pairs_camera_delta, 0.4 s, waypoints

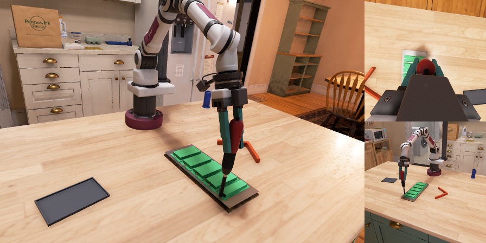R 124 58 543, 11 99 13, -80 16 -58, 34. Camera 431, 9 -92 -39

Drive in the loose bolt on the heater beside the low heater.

position x=+0 y=-15 z=-4 rotation rx=-0.3 ry=+0.3 rz=+0.5 grip=-34
